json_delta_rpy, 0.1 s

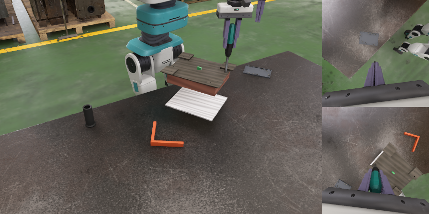R 580 -101 315, 0 0 -100, -61 -79 0, 27. L 399 390 262, -1 1 -100, -76 -65 0, 2. Base. Camera 1230 -1032 802, -61 52 -59, 65 76 0

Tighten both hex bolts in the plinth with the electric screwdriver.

{"right": {"position": {"x": 0.2, "y": -0.6, "z": 0.3}, "rotation": {"roll": 0.1, "pitch": 0.2, "yaw": -9.1}, "grip": 0.13}, "left": {"grip": 0.00}}
